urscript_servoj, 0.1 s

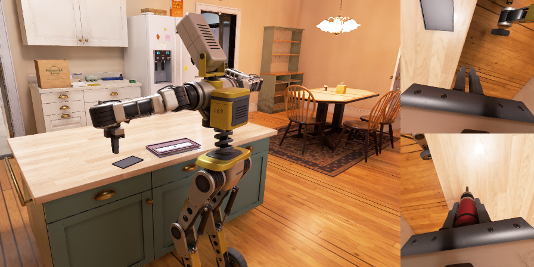R joints 76 85 -62 79 -93 103 -90, 371 -569 270, 0 1 -100, 99 -12 0, 35. L joints 65 75 -76 118 -100 84 -52, 361 325 140, 0 0 -100, -100 9 0, 9. Torso joints 424. Base. Camera -730 1027 620, 60 -74 -30, -77 -63 2
servoj([1.3215, 1.4862, -1.0894, 1.3809, -1.6313, 1.7973, -1.5691]) # right
rq_move(175) # right
servoj([1.1363, 1.3155, -1.3299, 2.0629, -1.7484, 1.4645, -0.9158]) # left
rq_move(233) # left
set_torso([0.424])
set_base([0.000, 0.000, 0.0000])

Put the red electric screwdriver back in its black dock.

servoj([1.3373, 1.4841, -1.0641, 1.2148, -1.6942, 1.8174, -1.6385]) # right
rq_move(255) # right
rq_move(232) # left
set_base([0.000, 0.000, -0.0003])
